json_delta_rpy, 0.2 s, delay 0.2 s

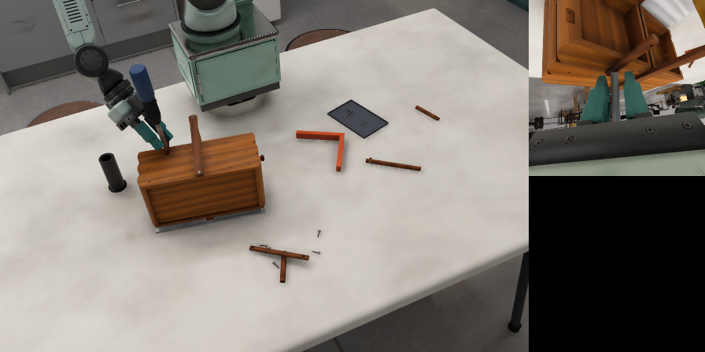R 324 -268 187, 55 40 -73, -59 81 0, 22. Camera 1240 -337 920, -67 22 -70, 39 92 -8

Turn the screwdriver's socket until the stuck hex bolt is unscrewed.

{"arm": {"position": {"x": -0.7, "y": -1.1, "z": 0.1}, "rotation": {"roll": 0.1, "pitch": 0.7, "yaw": 0.0}, "grip": 0.00}}
